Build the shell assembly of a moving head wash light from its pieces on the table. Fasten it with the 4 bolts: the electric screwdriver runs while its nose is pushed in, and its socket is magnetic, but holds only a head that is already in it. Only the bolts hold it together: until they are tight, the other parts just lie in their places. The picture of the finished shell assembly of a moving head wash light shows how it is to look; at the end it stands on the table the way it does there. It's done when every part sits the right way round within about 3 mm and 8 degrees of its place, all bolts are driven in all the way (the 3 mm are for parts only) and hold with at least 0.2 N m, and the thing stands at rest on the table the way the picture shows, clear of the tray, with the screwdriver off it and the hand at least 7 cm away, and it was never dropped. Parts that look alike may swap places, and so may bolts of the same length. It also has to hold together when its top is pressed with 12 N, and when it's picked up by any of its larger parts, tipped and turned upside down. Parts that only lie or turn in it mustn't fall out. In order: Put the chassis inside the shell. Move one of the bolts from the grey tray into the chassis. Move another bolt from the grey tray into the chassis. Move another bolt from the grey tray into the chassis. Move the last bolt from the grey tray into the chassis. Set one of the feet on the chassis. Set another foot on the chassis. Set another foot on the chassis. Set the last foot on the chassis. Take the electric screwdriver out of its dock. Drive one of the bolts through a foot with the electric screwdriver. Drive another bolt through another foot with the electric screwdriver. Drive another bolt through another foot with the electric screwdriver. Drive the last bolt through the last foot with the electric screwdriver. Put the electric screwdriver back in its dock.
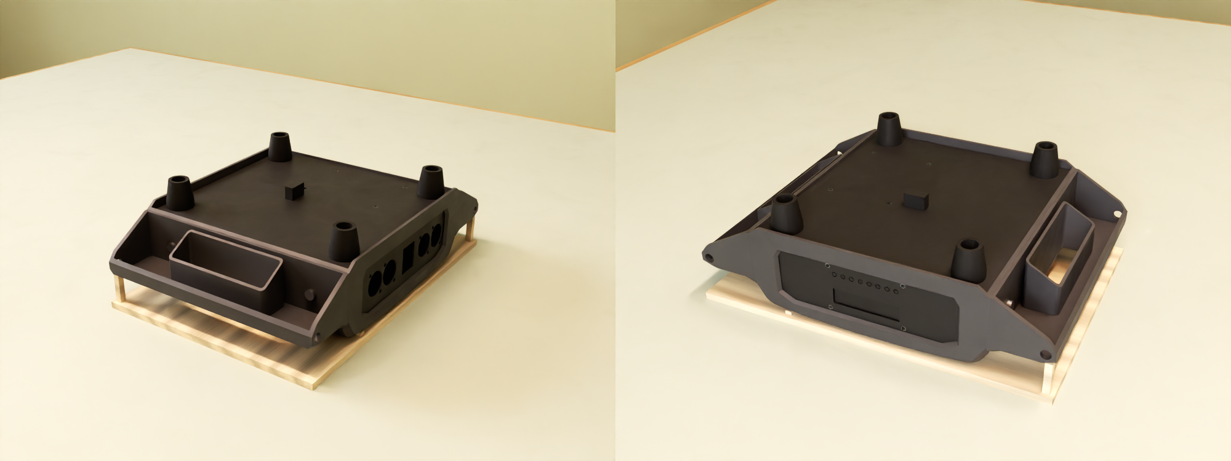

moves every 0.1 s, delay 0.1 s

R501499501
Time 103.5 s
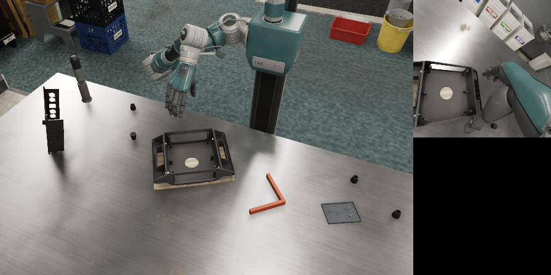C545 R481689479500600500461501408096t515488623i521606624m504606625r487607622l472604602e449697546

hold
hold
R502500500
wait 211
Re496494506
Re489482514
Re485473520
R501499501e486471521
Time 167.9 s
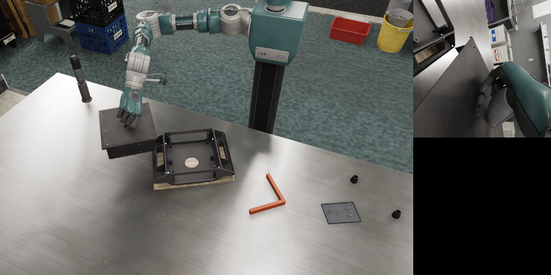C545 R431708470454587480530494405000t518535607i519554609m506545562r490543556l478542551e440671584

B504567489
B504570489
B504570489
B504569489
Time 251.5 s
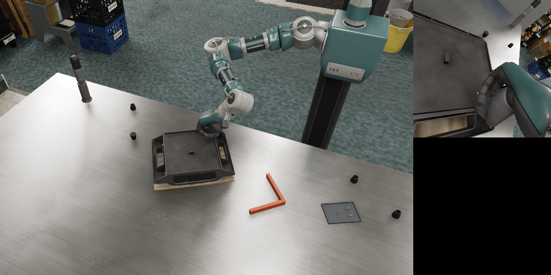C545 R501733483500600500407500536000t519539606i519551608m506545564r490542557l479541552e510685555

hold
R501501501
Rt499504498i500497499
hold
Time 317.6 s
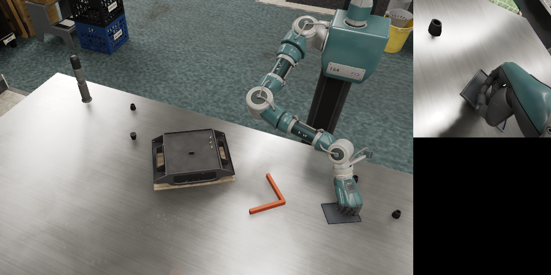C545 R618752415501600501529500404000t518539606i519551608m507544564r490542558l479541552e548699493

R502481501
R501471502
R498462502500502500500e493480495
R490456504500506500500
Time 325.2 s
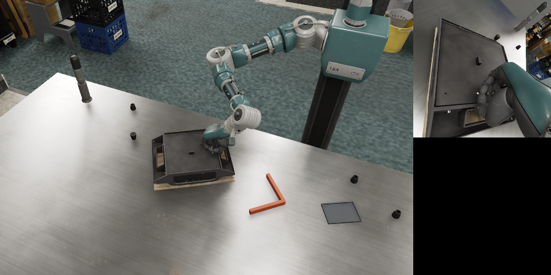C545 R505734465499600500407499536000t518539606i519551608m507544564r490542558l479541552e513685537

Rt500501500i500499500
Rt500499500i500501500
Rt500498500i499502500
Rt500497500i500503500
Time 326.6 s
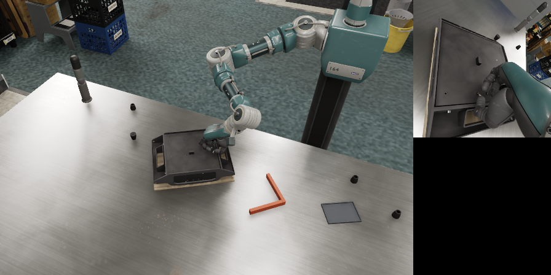C545 R505734465499600500407499536004t518533606i518560608m507544574r491539564l479538559e513685537

Rr500500502l500501501
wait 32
R501497501
R501492501
R501483500e497488499
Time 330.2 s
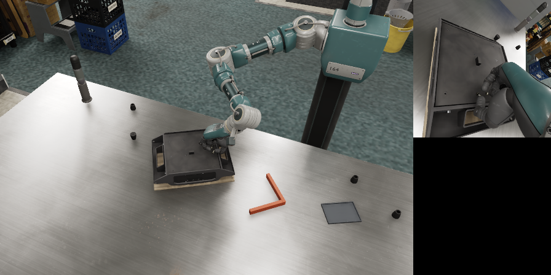C545 R505734465499600500407499536004t518533606i518560608m507544574r491540566l479539560e513685537

R503472499e495478497
R508465498500497500500e495474497
R516463496500493500500e496473497
R525469493500488500500e498473494
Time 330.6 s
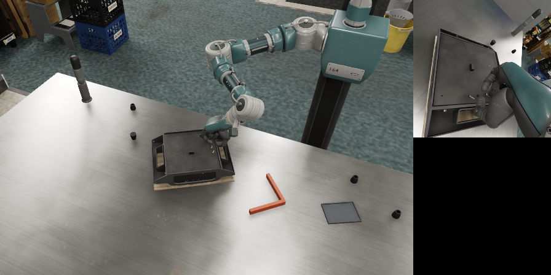C545 R507722464499600500406499534004t518533606i518560608m507544574r491540566l479539560e511678536

R533480488500484500500e500476491
R538491486501482500500e502479488
R540497485501481500500e503480487
R540499485500480500500e504481486
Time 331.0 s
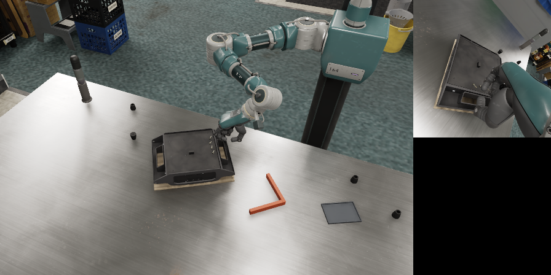C545 R520715459499600500401499511004t518533606i518560608m507544574r491540566l479539560e511668532

R539501484500480500500
R539501483500481500500e506495483
R540500483500481499500
R541499484500481499500
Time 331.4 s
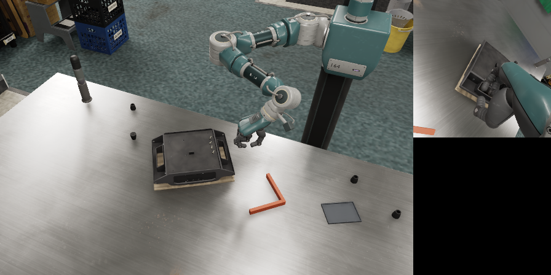C545 R536715452499600500401499483004t518533606i518560608m507544574r491540566l479539560e514663525

R541501485500481500500e508500482
R541499485499481500500
R540499485499480500500
R540500485500480500500e510499481
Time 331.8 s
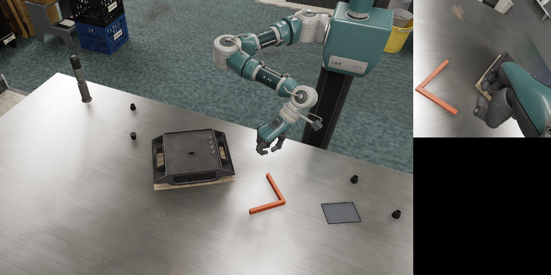C545 R555715445499600499412499453004t518533606i518560608m507544574r491540566l479539560e518662515

R540499484500481500500
R540498484500481500500
R538498484500481499500
R537499486500481499500e511498484
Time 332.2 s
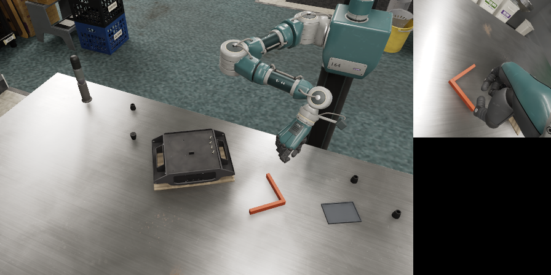C545 R569715439499600500426499433004t518533606i518560608m507544574r491540566l479539560e522662508

R538498486500481500500
R540497486500481500500
R540498484499481500500
R540500485499481499500
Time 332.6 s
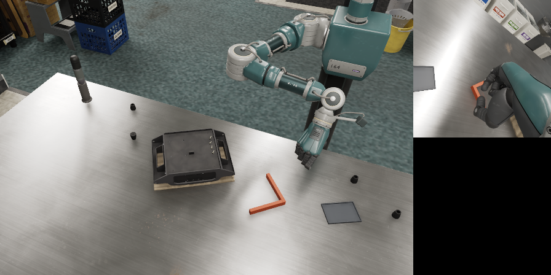C545 R585714433499600500447500415004t518533606i518560608m507544574r491540566l479539560e528661501

R541500486500480499500
R541499486500480500500
R541499485500481500500
R540499484499481500500
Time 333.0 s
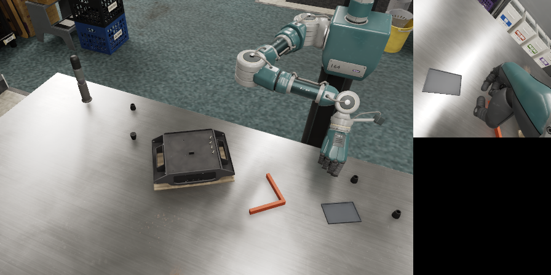C545 R602714427500600500473500404004t518533606i518560608m507544574r491540566l479539560e535662493

R539500484499481500500
R537499484500481499500
R537498484500481499500
R537498485500481500500e520499486
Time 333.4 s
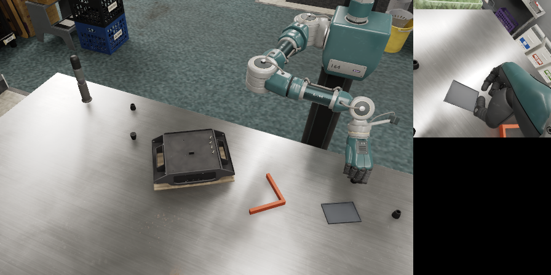C545 R618714420500600500500500400004t518533606i518560608m507544574r491540566l479539560e544663487

R538499486499481500500
R539499486499481499500
R540499485500481499500
R539504486500481500500
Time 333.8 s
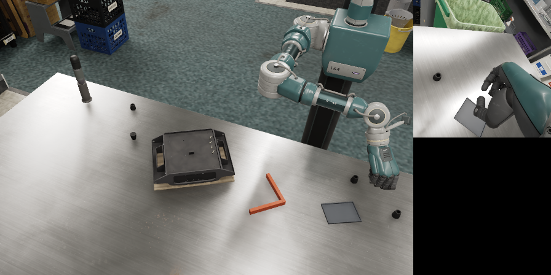C545 R634714414501600500528500404004t518533606i518560608m507544574r491540566l479539560e553664481

R539509487499481500500
R536516488499482500500e528511489
R531524488500485500500
R523529490500489499500
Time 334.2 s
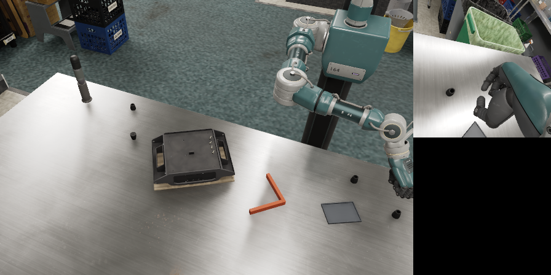C545 R649719408500600500553500415004t518533606i518560608m507544574r491540566l479539560e565667475

R515530495500493499500
R507528499
R502520500499499500500
R500512500
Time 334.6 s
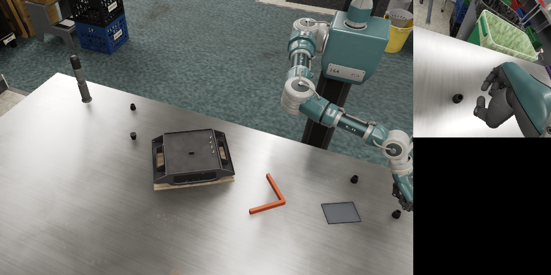C545 R655731406500600501560500420004t518533606i518560608m507544574r491540566l479539560e573675474

hold
hold
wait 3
Rt500500501i500501501
Rt500495506i499508509m499500508
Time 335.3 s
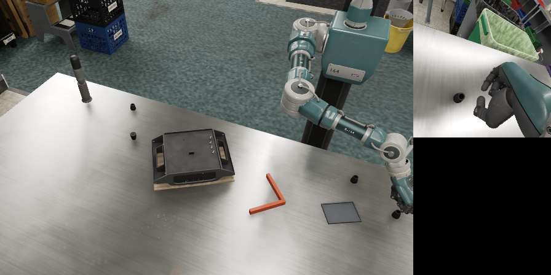C545 R655733406501600500560500420004t518533606i518561608m507544574r491540566l479539560e573677474

Rt500480517i498522517m498506527
Rt501464517i501535514m497537546
Rt500463509i506533505m497560539
Rt498477500i505518500m500547519
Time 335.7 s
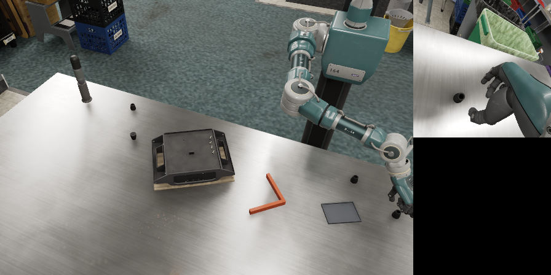C545 R655733406501600500560500420058t518505625i517591626m502564616r491540566l479539560e573677474

Rt497489498i505507499m504528503
Ri502503499m503511500
hold
hold
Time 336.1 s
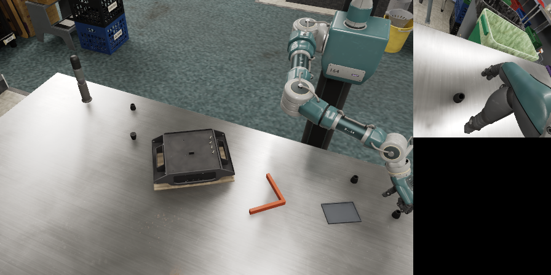C545 R655733406501600500560500420096t515488623i523604624m506605626r491540566l479539560e573677474

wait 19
Rt500507502i500495502m500498500
R502503503t500512502i500488502m500492500
R504508505t500515501i500485501m500488500
R507516508t500511500m500488500e504518502
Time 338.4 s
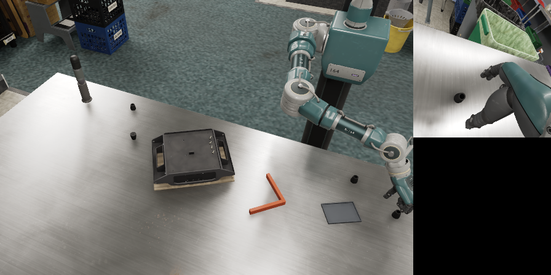C545 R655734406501600500560500420086t515497625i523596626m506601625r491540566l479539560e573677474

R510522510t500509499i501492499m500488500
R509524509t500510500i501489500m500488500
R506521506t500513500i500488500m500488500
R502517504i500495500m500488500
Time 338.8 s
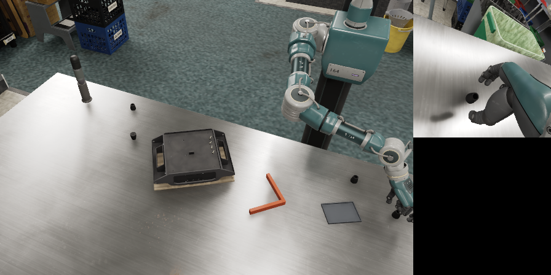C545 R658742409501600500560500420058t515511625i524582626m506585625r491540566l479539560e575684475

R501513502t500502500i500495500m500495500
R500507501t500502500i500497500m500496500
R501502501t500502499m500499499r499501499l500500499
Rt500507499i499496499m500496499r500500497l500500497
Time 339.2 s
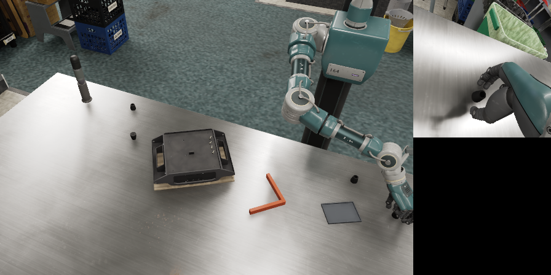C545 R659747410500600500560500420044t515517625i524576626m506576625r491540566l479539560e576687476

Rr500500497l501500497
Rt500505500i500496500m500497500r500500497
Rt500504500i500497500m500497500r500500497l501501498
Rt500504500i500497500m500497500r500500497l500500498
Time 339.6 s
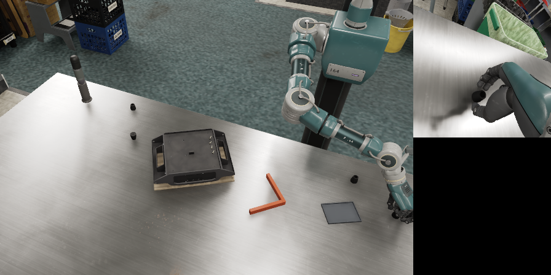C545 R659747410500600500560500420033t515524624i523571625m506573625r490540563l479539557e576687476

Rt500504500i500497500m500496500r500500497l500500498
Rt500504499i500497500l500500498
Rt500504499i500496500m500497500r500501498l500501498
Rm500497500
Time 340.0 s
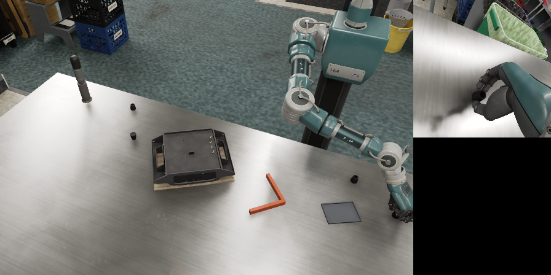C545 R659747410501600500560500420024t516529623i523567625m506568625r490540559l479540554e576687476

Rt500502500i500497500l500501499
Rt500502500i500498500m500497500r499501499l500501499
Rt500502500i500498500
Rt500503500i500498500m500498500r500501499
Ri500498500m500498500r500501499
Ri500497499m500497499
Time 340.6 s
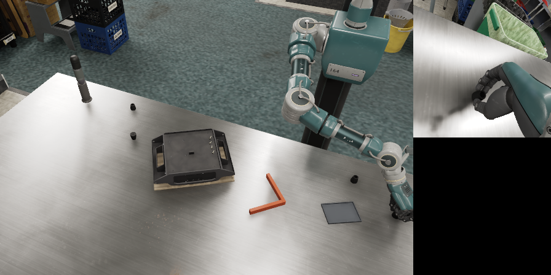C545 R659747410501600500560500420016t516532623i523563625m506564625r490542558l478541552e576687476

Rt500503499
Rt500504499m500497499
hold
hold
